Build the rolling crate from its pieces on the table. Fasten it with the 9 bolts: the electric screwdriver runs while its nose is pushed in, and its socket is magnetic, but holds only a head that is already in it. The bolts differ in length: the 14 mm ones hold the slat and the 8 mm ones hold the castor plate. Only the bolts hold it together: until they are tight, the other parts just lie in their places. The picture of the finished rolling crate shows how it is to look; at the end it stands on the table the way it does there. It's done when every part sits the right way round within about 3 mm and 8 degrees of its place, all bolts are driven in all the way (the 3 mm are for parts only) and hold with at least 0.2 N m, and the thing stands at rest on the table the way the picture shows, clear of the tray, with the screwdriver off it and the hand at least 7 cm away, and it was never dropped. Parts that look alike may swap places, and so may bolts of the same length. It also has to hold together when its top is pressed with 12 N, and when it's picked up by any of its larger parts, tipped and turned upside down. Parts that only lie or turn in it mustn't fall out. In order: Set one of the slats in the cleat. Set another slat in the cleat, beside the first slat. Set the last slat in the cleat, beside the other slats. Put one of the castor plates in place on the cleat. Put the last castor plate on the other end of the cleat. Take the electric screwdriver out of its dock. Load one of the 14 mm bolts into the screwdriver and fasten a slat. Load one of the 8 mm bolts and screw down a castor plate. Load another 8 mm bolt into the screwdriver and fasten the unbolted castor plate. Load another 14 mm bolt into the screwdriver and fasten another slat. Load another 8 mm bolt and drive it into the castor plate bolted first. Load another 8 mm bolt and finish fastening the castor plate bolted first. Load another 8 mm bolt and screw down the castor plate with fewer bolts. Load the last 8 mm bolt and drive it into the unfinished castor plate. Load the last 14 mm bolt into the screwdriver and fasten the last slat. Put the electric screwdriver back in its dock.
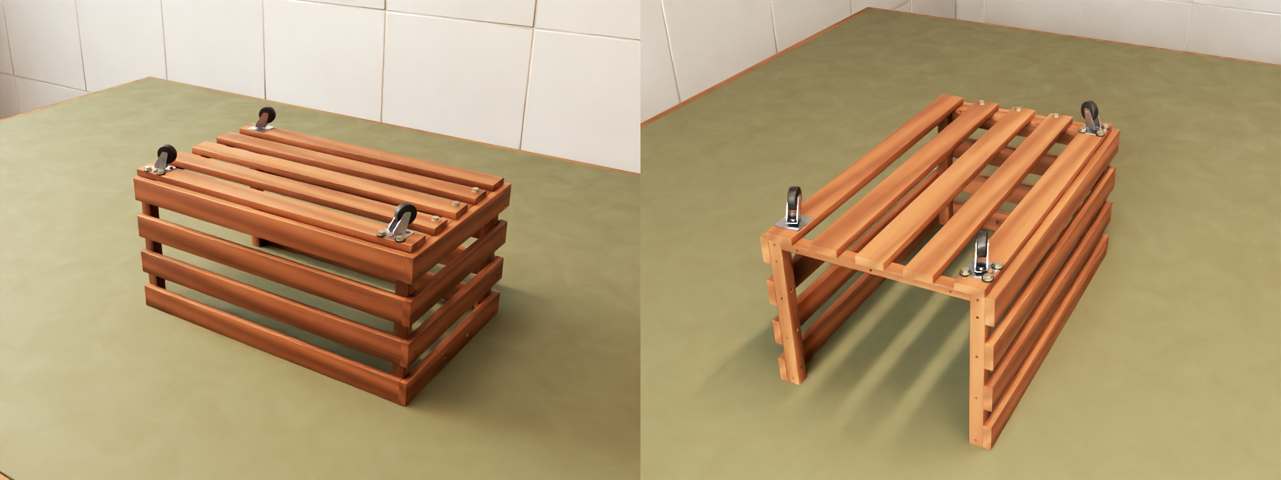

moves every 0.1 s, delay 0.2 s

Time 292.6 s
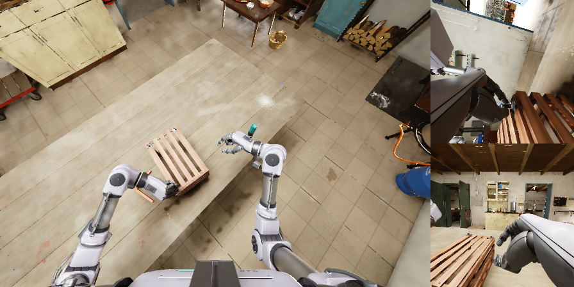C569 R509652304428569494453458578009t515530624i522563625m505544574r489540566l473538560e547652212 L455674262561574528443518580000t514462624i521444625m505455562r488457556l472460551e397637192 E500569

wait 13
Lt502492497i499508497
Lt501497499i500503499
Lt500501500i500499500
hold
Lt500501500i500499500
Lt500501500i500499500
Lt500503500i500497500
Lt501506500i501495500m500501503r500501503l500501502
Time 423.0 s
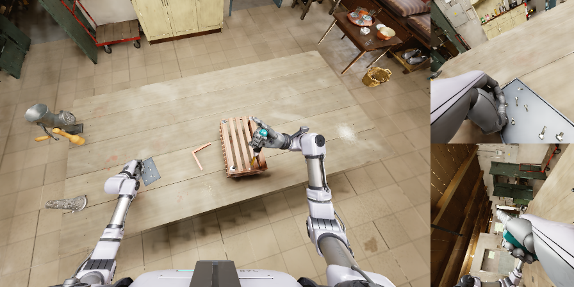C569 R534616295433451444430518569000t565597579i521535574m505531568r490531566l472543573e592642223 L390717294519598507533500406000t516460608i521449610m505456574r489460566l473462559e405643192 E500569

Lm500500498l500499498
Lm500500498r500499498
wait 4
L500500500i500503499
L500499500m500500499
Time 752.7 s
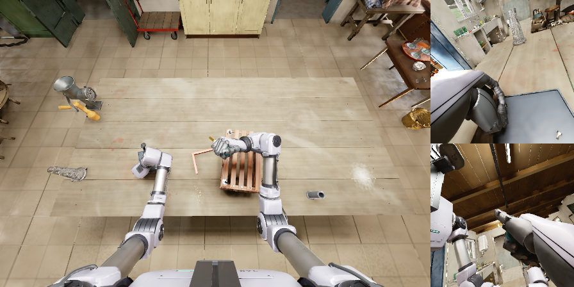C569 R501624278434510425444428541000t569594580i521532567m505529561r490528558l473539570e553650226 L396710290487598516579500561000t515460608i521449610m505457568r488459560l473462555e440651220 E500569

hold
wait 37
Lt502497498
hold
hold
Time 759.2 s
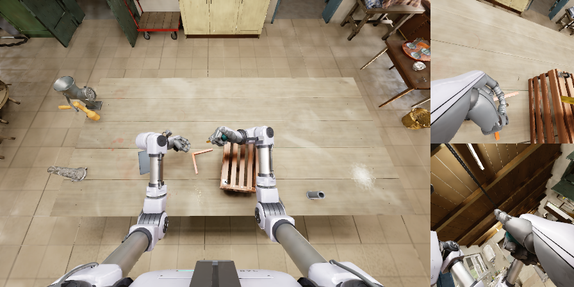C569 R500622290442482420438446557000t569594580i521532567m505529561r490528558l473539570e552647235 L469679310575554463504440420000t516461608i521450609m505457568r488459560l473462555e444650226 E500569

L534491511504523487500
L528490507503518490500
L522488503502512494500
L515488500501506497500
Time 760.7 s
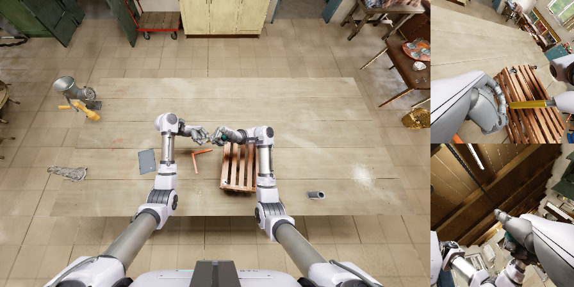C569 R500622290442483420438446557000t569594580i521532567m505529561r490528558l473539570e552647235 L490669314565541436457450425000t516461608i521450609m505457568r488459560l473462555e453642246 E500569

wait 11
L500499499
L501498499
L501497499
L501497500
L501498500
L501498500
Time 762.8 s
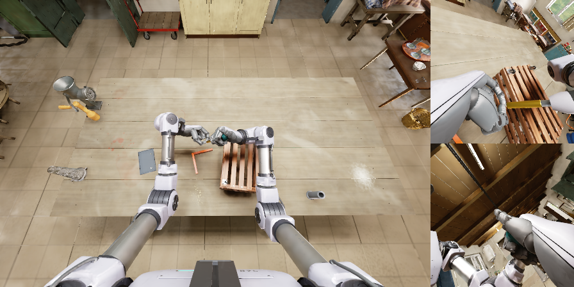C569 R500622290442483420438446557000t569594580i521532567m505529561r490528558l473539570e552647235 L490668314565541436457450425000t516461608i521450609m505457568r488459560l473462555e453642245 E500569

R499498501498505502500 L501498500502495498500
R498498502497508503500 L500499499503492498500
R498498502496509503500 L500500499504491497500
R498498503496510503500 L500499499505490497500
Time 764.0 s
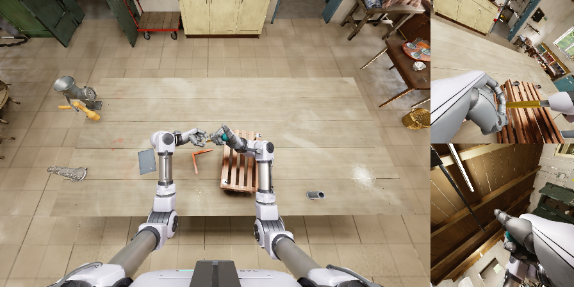C569 R497619294422466448468451581000t569594580i521532567m505529561r490528558l473539570e550651220 L491667314585541467481466408000t515461608i521449610m505457568r488459560l473462555e453649227 E500569

R498498504496509503500 L500499499504490497500
R498498503496508503500 L500499499504491497500
R499499502498505502500
hold
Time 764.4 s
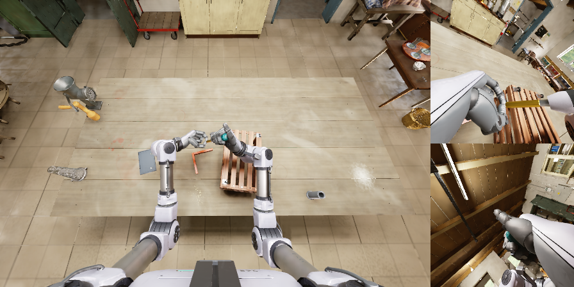C569 R496618296417460461481455587000t569594580i521532567m505529561r490528558l473539570e548652214 L491667314590539482493472404000t515460608i521449610m505457568r488459560l473462555e455651219 E500569

hold
hold
L500501500
L499502501t502497499
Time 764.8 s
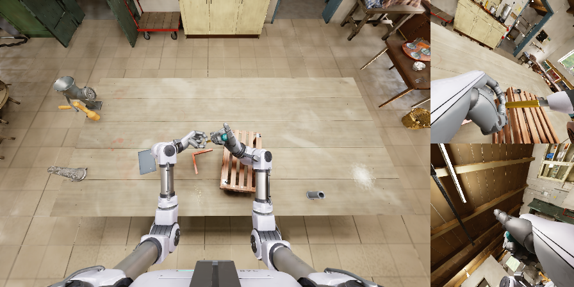C569 R496618296416458465484456589000t569594580i521532567m505529561r490528558l473539570e547652211 L491667314591538485495474404000t515460608i521449610m505457568r488459560l473462555e455651216 E500569

L498503501
L498504501
L499504501
L499503501
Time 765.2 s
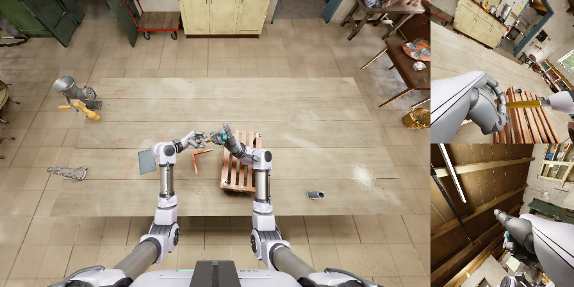C569 R496618296416458465484456589000t569594580i521532567m505529561r490528558l473539570e547652211 L491668315591538485495474404000t516461608i521449610m505457568r488459560l473462555e455651217 E500569

R500499500
hold
hold
hold
hold
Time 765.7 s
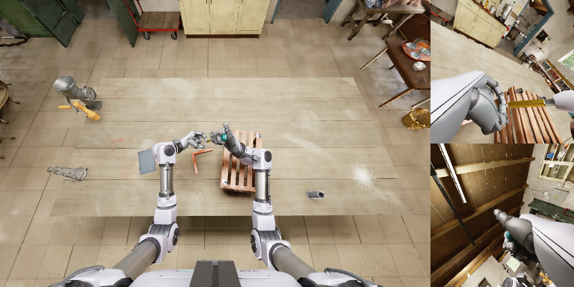C569 R496618296417458464484456588000t569594580i521532567m505529561r490528558l473539570e547652212 L490669315591538485495473404000t516460608i521449610m505457568r488459560l473462555e454651217 E500569

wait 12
L500499501
L499497501
L499496500
L500496499
hold
L501498500
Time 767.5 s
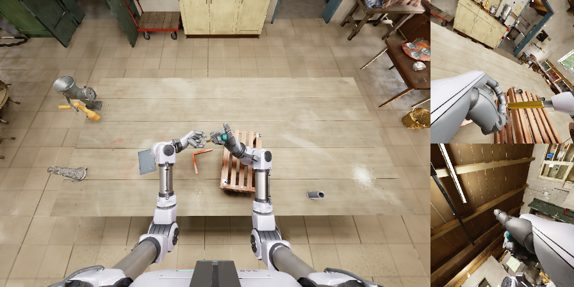C569 R496618296417458464484456588000t569594580i521532567m505529561r490528558l473539570e547652212 L490668315591538485495474404000t516460608i521449610m505457568r488459560l473462555e454651217 E500569

L501498500
hold
R500500500501498499500 L501499500499501501500
R501500499503495498500 L501499500498505502500t501497498
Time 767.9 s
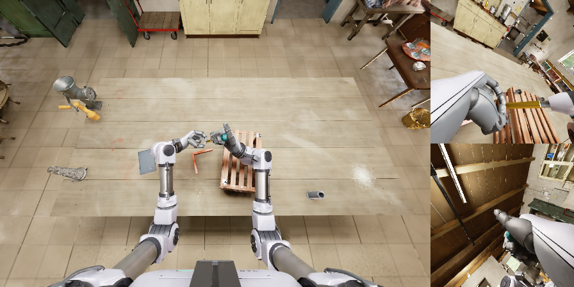C569 R496618296417458464484456588000t569594580i521532567m505529561r490528558l473539570e547652212 L490667315591538485495473404000t516460608i521449610m505457568r488459560l473462555e454651217 E500569

R502501498504492497500 L501498501496509502500
R502501497504490497500 L500499502495510503500
R501501496505490497500 L499499502496510503500
R502502496505490496500 L500500501496510503500
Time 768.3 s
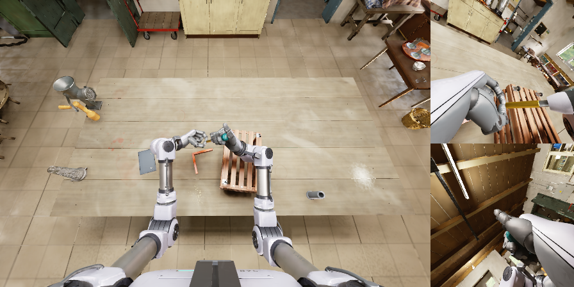C569 R497619295419462456476453585000t569594580i521532567m505529561r490528558l473539570e548652215 L491667314589540475488469406000t516460608i521449610m505457568r488459560l473462555e454651221 E500569

R502502497505490496500 L500500501496510503500
R502501497505490496500 L500499501496510503500
R501501497505490496500 L500499502496510503500
R502501498505490496500 L500499501495510503500
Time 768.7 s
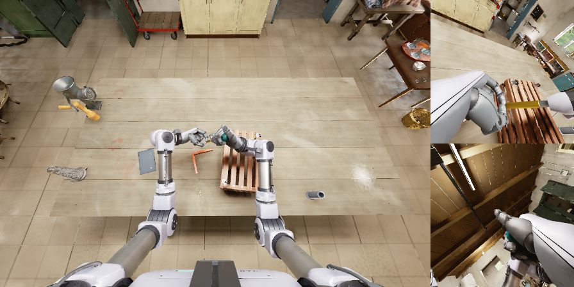C569 R498620293425469442462449577000t569594580i521532567m505529561r490528558l473539570e551651221 L491667314582541461476463410000t516461608i521449610m505457568r488459560l473462555e452649229 E500569

R503501498504491497500 L501499501496509503500
R503501498504491497500 L501499502496510503500
R503502498505490496500 L501500501496510503500
R503502498505490496500 L500499502496510503500
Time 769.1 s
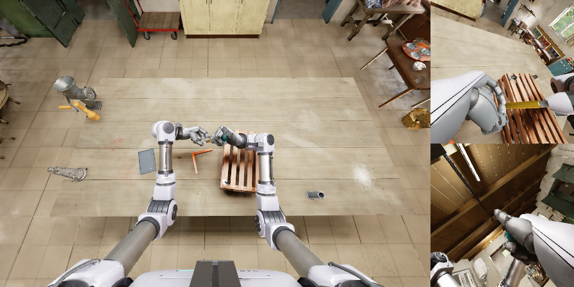C569 R499621291433475430449447568000t569594580i521532567m505529561r490528558l473539570e552649228 L490667314574542447465456417000t516461608i521449610m505457568r488459560l473462555e452646237 E500569

R502502498504492497500 L500499501496508503500
R501501499
L501499501
R500500500500500499500
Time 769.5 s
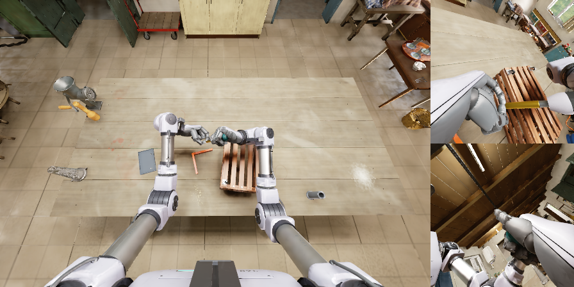C569 R500622290442482421439445557000t569594580i521532567m505529561r490528558l473539570e552647234 L490666314565541435457450425000t516460608i521449610m505457568r488459560l473462555e453642245 E500569

L500500501
L499501501
L498503501
L498504501
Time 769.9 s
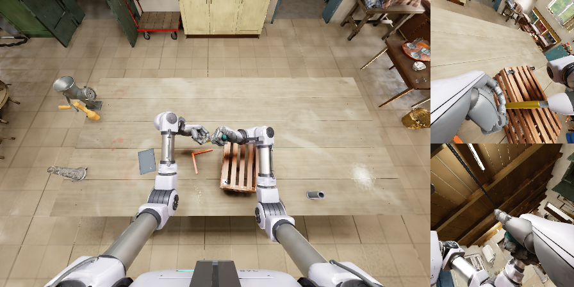C569 R500622290442483421439445557000t569594580i521532567m505529561r490528558l473539570e552647235 L490666314565541435457450425000t516461608i521449610m505457568r488459560l473462555e453641246 E500569

L498504501
L498503501
L499502501t500498500i500502499
hold
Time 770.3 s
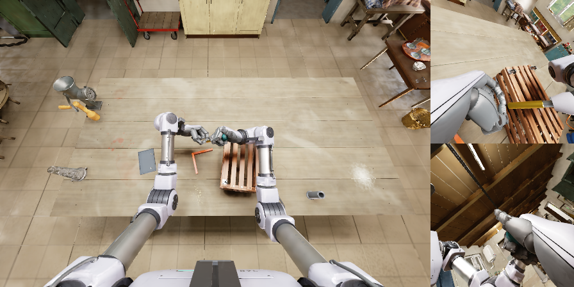C569 R500622290442482421439446557000t569594580i521532567m505529561r490528558l473539570e552647235 L490668314565541436457450425000t516460608i521450609m505457568r488459560l473462555e453641246 E500569

L500501500
Lt500498499
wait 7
R500500500501500500500
hold
hold
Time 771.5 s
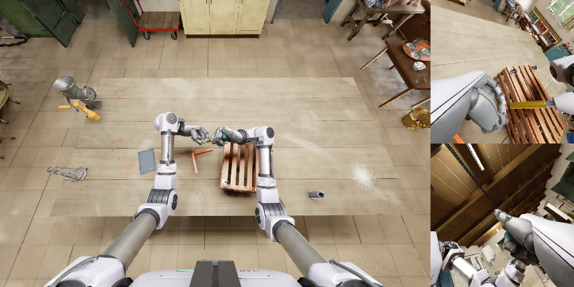C569 R500622290442482421439446557000t569594580i521532567m505529561r490528558l473539570e552647234 L489669314565541436457450425000t516460608i521450609m505457568r488459560l473462555e453641246 E500569

hold
hold
hold
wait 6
R500499500
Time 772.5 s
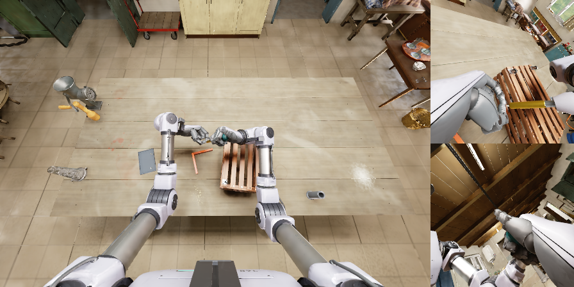C569 R500622290442482421439446557000t569594580i521532567m505529561r490528558l473539570e552647234 L489669314565541436457450425000t516460608i521450609m505457568r488459560l473462555e453641246 E500569

R501498500 L499500502t500499499i500500499m500500501r500500501l500500501
R501496500 L498501504501500500500t500503500i501496500m500500504r500501504l500501503
R502494505499502498500 L498501509503500500500t500506500i501492500m500500506r500501505l500501504
R504493512497505496500 L500500515506499499500r500501505l500501504
R506493525493509493500 L507498524510497498500
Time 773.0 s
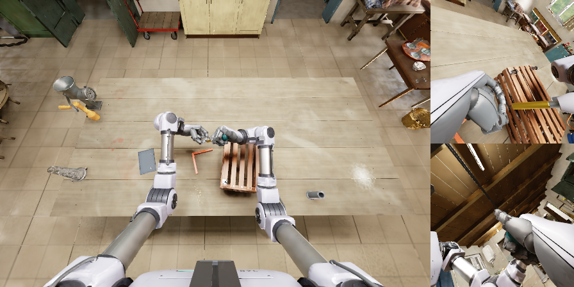C569 R500621290441482421439446558000t569594580i521532567m505529561r490528558l473539570e552647234 L489669316565541436457450425000t516461608i521448609m505457570r489460562l473462557e452641247 E500569

R506494536490512490500 L513497529514496498500r500500501
R506496544488515487500 L520495534518495498500
R506499548486517486500 L525494536520494498500
R505504546487517487500 L528495537521494497500
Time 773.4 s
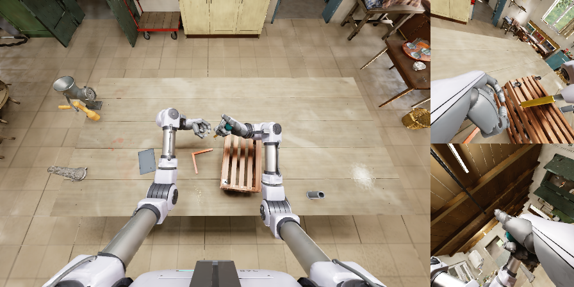C569 R502618303429481432442461572000t568594580i521532567m505529561r490528558l473539570e557646237 L493668327568550446459465416001t516465608i522442609m505457574r489460566l473463560e453639250 E500569

R504509540488515488500 L527498536521494497500
R502513529491511491500 L523500533520495497500
R501515518494507494500 L520502529517495498500
R500514509 L515502521513496499500
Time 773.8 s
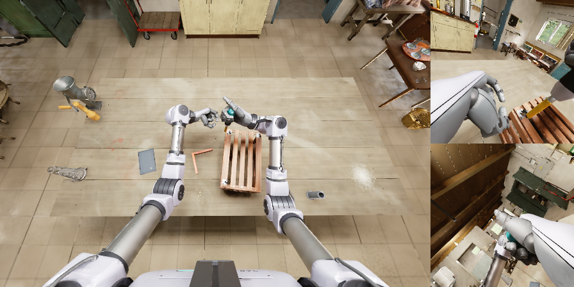C569 R504621322413485453455486588000t568594580i521532567m505529561r490528558l473539570e560644241 L504667343574560468465493407001t516466608i522442609m505457574r489460566l473463560e459635254 E500569

R500511503500502499500 L510502513508497499500
R500507500 L505501507504498499500
R500504500
R500502500500500499500
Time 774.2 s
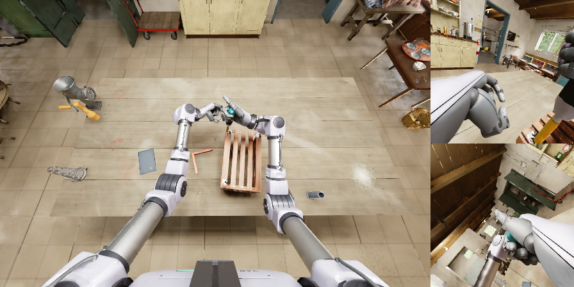C569 R504627325410486458459490591000t568594580i521532567m505529561r490528558l473539570e559644242 L510668352576562481469509405001t516466608i522442609m505457574r489460566l473463560e462632258 E500569

hold
hold
hold
hold
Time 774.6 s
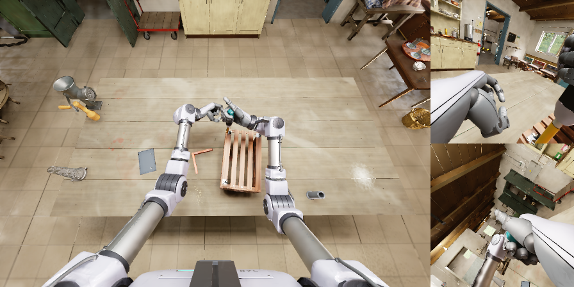C569 R504628325410486458459490591000t568594580i521532567m505529561r490528558l473539570e559644242 L510668352576562482469510405001t516466608i522442609m505457574r489460566l473463560e462632258 E500569

hold
hold
hold
hold
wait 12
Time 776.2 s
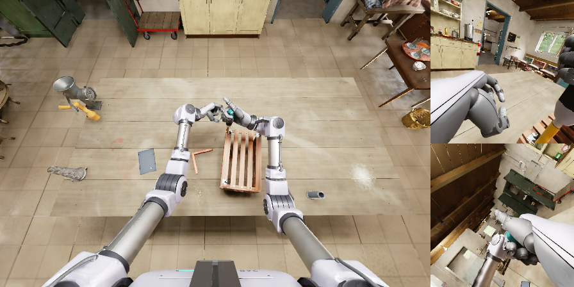C569 R504628325410486458459490591000t568594580i521532567m505529561r490528558l473539570e559644242 L510668352576562482469510405001t516466608i522442609m505457574r489460566l473463560e462632258 E500569

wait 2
R501500500
R503501500
R503502500
hold
R500501501
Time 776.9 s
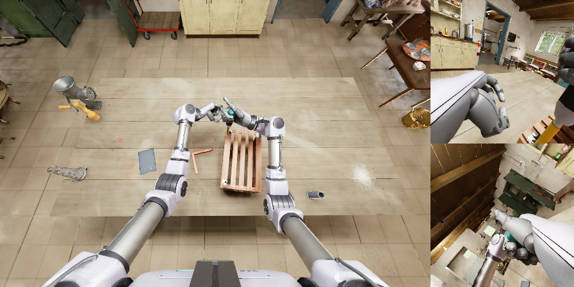C569 R504628325410486458459490591000t568594580i521532567m505529561r490528558l473539570e560644242 L510668352576562482469510405001t516466608i522442609m505457574r489460566l473463560e463632258 E500569

R500502501
hold
R500501500
R500501500
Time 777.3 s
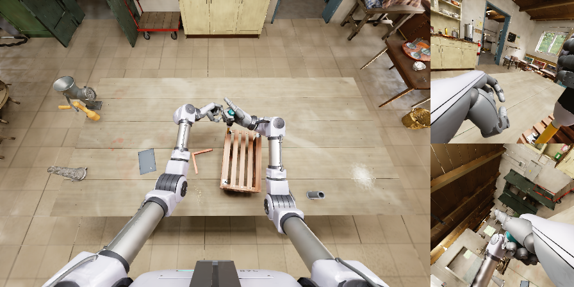C569 R505629325410486458459490591000t568594580i521532567m505529561r490528558l473539570e560644242 L510668352576562482469510405001t516466608i522442609m505457574r489460566l473463560e463632258 E500569

R500501500
R500501500
R501501500
R501501500
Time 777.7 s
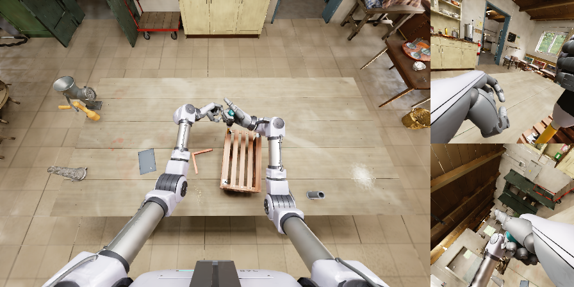C569 R505629325410486458459490591000t568594580i521532567m505529561r490528558l473539570e560644242 L510668352576562482469510405001t516466608i522442609m505457574r489460566l473463560e462632258 E500569

R500502500
hold
R500502501
hold
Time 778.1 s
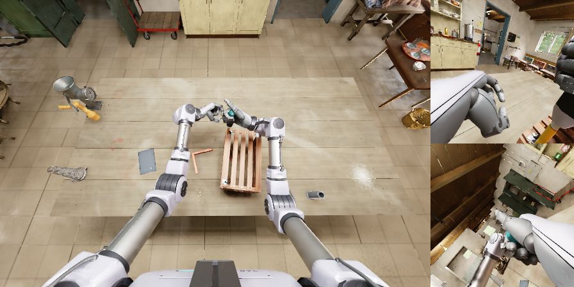C569 R505630325410486458459490591000t568594580i521532567m505529561r490528558l473539570e560644241 L510668352576562482469510405001t516466608i522442609m505457574r489460566l473463560e462632258 E500569

hold
R500499500
hold
hold
